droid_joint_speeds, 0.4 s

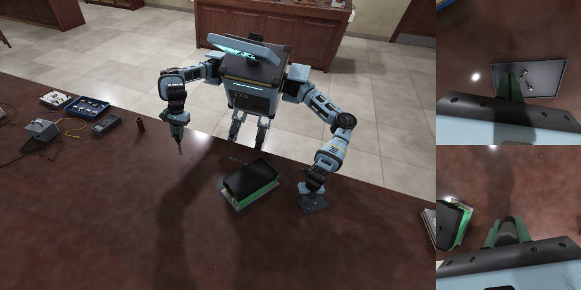R joints 129 26 -77 68 -96 100 -144, 650 -186 304, 20 2 -98, 11 -99 0, 29. L joints 107 58 -93 76 -93 76 -139, 558 455 18, 0 0 -100, -39 92 0, 4. Torso joints 378. Base. Camera 1268 261 1009, -65 -26 -72, -38 92 1

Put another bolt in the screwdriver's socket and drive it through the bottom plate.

[0.03, -0.01, 0.01, -0.02, 0.00, 0.02, -0.01, 0.83, 0.38, 0.08, -0.07, 0.13, 0.12, 0.27, 0.04, 1.00, -0.012, 0.000, 0.000, 0.000]
